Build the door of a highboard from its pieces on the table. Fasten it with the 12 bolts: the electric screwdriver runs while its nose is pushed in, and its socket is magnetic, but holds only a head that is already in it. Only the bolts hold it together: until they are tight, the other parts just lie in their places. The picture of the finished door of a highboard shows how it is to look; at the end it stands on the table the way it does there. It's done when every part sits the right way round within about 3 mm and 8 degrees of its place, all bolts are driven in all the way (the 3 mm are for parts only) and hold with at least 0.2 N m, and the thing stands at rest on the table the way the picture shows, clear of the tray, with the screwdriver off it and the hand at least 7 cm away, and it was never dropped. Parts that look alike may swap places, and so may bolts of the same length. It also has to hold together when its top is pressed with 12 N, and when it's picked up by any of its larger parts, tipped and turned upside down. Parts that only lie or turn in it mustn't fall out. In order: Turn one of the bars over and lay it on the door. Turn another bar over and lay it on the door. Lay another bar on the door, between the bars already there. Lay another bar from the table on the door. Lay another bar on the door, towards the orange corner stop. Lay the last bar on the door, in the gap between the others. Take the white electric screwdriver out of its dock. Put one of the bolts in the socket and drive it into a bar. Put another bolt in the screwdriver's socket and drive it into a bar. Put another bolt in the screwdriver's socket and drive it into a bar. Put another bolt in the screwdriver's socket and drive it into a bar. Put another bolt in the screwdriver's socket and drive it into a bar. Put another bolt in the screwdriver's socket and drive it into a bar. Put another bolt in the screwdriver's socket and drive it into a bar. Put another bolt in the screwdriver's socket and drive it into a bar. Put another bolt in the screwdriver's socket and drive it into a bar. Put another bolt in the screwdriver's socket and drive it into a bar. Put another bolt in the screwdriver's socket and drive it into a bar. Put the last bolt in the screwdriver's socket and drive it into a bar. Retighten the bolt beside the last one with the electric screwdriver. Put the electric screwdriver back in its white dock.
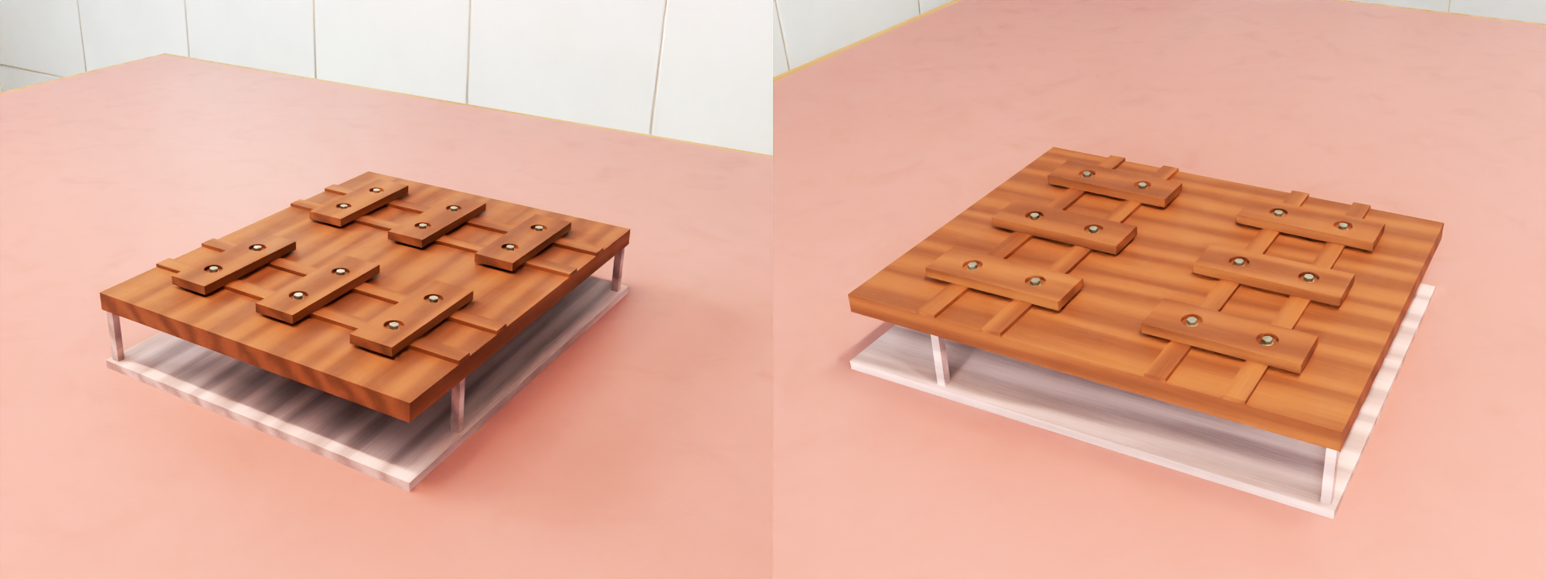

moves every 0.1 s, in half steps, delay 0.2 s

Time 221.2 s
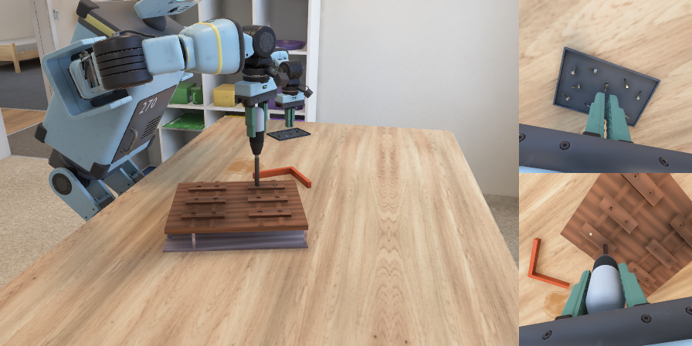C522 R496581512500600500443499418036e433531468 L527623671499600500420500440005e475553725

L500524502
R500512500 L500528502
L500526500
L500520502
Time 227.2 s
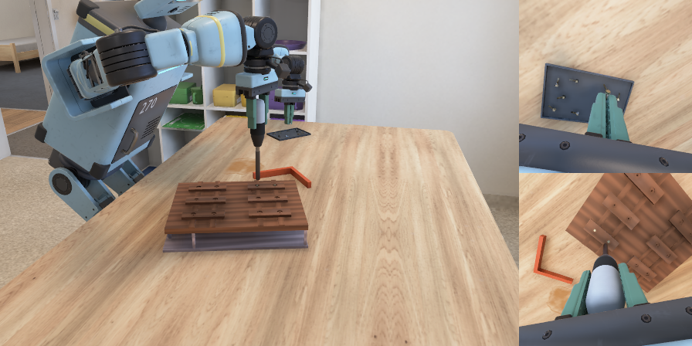C522 R498574517500600500443500418036e438528472 L525615660492597477412482456003e475553726

R523464592 L479476394450528503500
R524466594 L479480392450524501500
R526464594e545470568 L481478391449522497500
R523466592 L479476394449522495500
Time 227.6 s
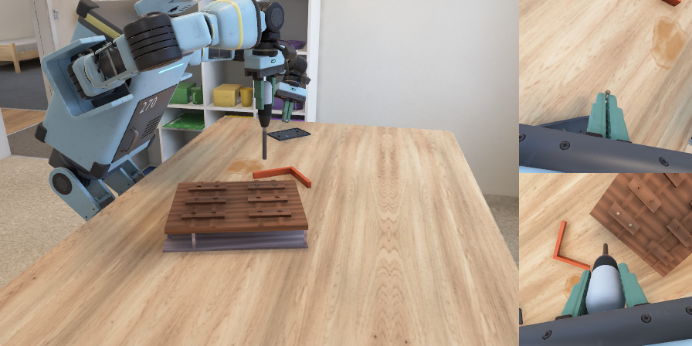C522 R503567537499600499443499418036e450521485 L521609636480582446406468486003e479556721

R524464594 L481476393447520495500e527532469
R524464594 L481476395447518493500
R523464592e531476585 L483474395447516491500
R521466586 L483474397447512489500
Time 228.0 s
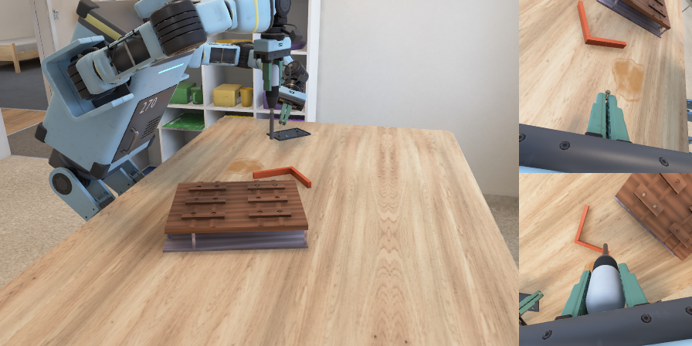C522 R508559557499600500443499418036e459516503 L517603613472557423405471513003e485564714

R520472574 L481474397447510489500
R513478553 L482476407451506489500
R507486533 L485480417457504490500
R503492514 L490486441469502493500
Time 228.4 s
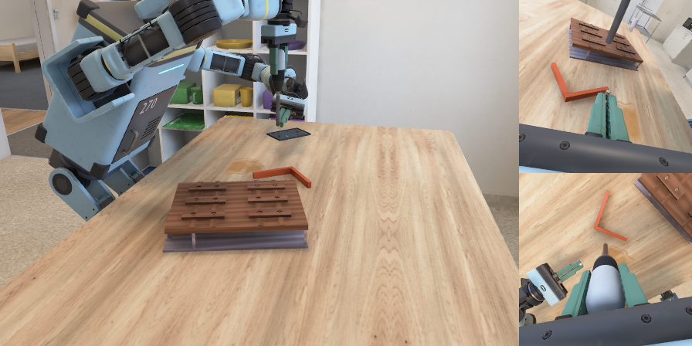C522 R513553575499600499443499418036e464513519 L513597590467526409406488531003e489578703

L492492463479500496500
R500498500 L496496484490500499500
hold
L500500500500500500500
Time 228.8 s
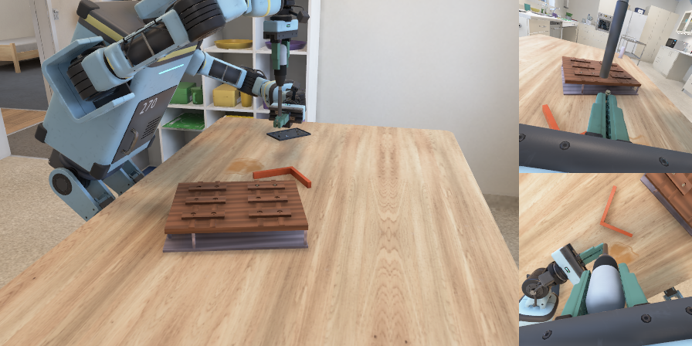C522 R514551578500600500443500418036e464513521 L511594579466508406406499534003e490586696

hold
hold
L498500500
hold
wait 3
